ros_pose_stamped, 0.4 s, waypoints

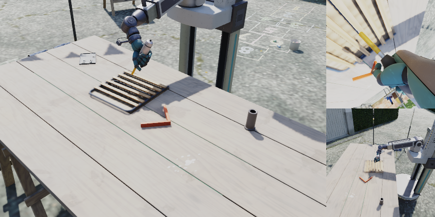R 647 195 161, 72 62 -31, -62 39 -68, 0, tips 36 65 102, 19 31 74, 6 29 74, -9 26 69, -21 27 69. Base. Camera 1573 1208 853, -61 -56 -56, -68 73 1
pose: {position: {x: 0.6472, y: 0.1951, z: 0.1611}, orientation: {x: -0.552, y: 0.593, z: -0.026, w: 0.585}}
gripper: {position: 0.0000}
thumb: {thumb_x: 0.0365, thumb_y: 0.0655, thumb_z: 0.1015}
index: {index_x: 0.0192, index_y: 0.0315, index_z: 0.0735}
middle: {middle_x: 0.0058, middle_y: 0.0286, middle_z: 0.0740}
ring: {ring_x: -0.0086, ring_y: 0.0257, ring_z: 0.0693}
little: {little_x: -0.0210, little_y: 0.0273, little_z: 0.0693}
base: {forward: 0.0000, left: 0.0000, turn_left: 0.000}

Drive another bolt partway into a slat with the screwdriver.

pose: {position: {x: 0.6554, y: 0.2916, z: 0.1500}, orientation: {x: -0.591, y: 0.585, z: 0.095, w: 0.547}}
thumb: {thumb_x: 0.0341, thumb_y: 0.0683, thumb_z: 0.1001}
index: {index_x: 0.0208, index_y: 0.0315, index_z: 0.0615}
middle: {middle_x: 0.0059, middle_y: 0.0285, middle_z: 0.0739}
ring: {ring_x: -0.0092, ring_y: 0.0287, ring_z: 0.0533}
little: {little_x: -0.0180, little_y: 0.0283, little_z: 0.0463}
